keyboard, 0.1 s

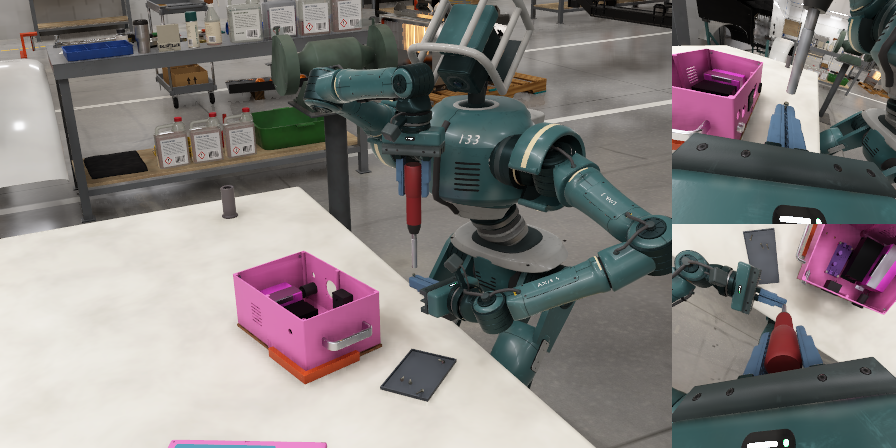R 125 505 1406, -1 100 -2, -94 0 35, 34. L 128 699 1397, -57 8 81, 82 0 58, 2. Base. Camera 833, -2 38 93, 100 5 0

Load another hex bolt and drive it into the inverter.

R> x34 L> x2
